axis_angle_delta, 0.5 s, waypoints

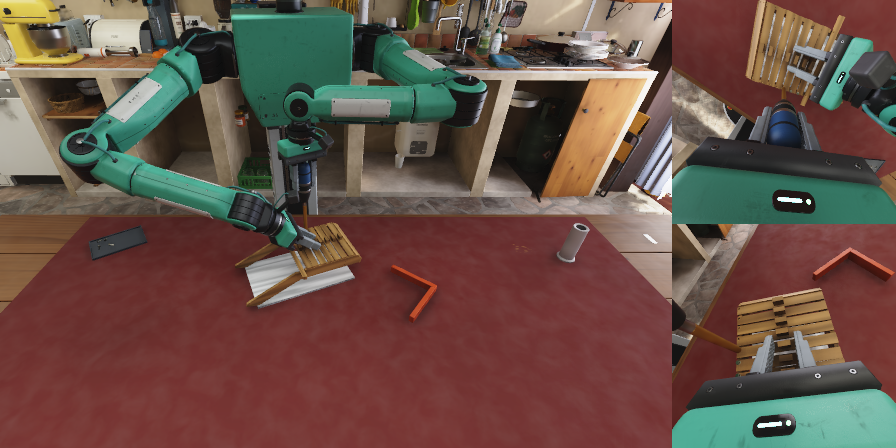R 473 -36 98, -11 74 -66, 99 15 0, 30. L 400 -40 235, 1 -1 -100, 29 -96 1, 36. Base. Camera 1194 -165 700, -77 21 -60, 25 97 1

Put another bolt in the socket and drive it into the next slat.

right position: 0.0 0.0 -0.2; rotation: -0.95 0.31 0.05 0.7
left position: 0.1 0.0 2.4; rotation: 0.15 0.98 0.08 0.2; gripper: 0.0
base: 0.0 0.0 0.0
